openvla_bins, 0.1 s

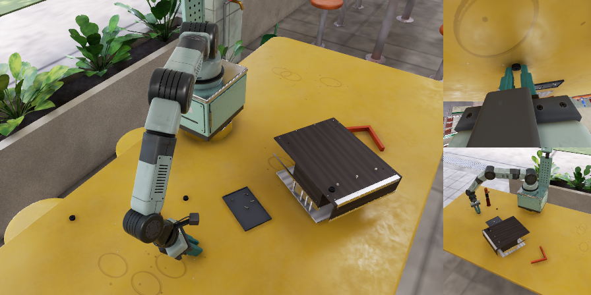R -76 284 1003, 49 46 74, -43 -61 66, 17. Camera 911, 0 -73 -68

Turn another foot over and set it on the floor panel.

129 127 128 123 120 137 36
